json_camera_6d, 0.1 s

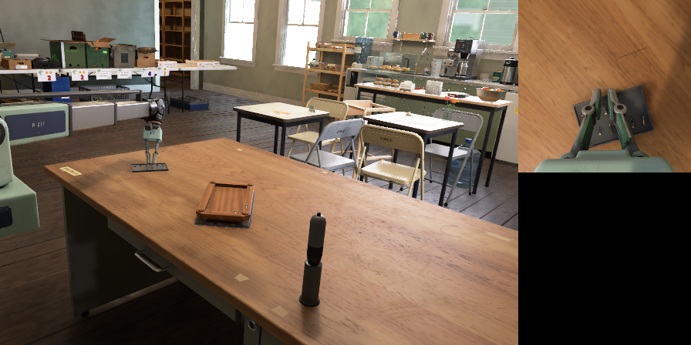R -446 -50 1790, -1 99 -15, -100 -3 -9, 11. Base. Camera 578, 6 -95 -31
{"arm": {"position": [-0.446, -0.050, 1.790], "rotation": [0.097, -0.151, -0.984, -0.995, -0.025, -0.094], "gripper": 0.011}, "base": [0.000, 0.000, 0.000]}

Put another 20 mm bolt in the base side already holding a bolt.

{"arm": {"position": [-0.470, -0.044, 1.817], "rotation": [0.227, -0.200, -0.953, -0.972, 0.017, -0.235], "gripper": 0.011}, "base": [0.000, 0.000, 0.000]}
